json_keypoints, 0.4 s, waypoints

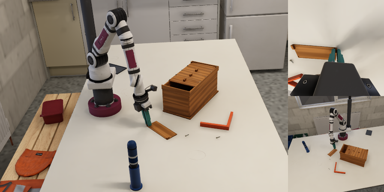R 233 -171 17, 14 11 -98, -64 77 0, 6. Camera 363 -1603 975, -8 87 -49, 100 5 -8
{"arm": {"points": [216.4, -184.4, 134.9, 241.2, -181.2, 16.8, 224.6, -161.2, 16.7]}}

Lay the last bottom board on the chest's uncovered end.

{"arm": {"points": [244.6, -147.8, 283.9, 266.7, -140.2, 165.7, 252.0, -125.9, 165.7]}}
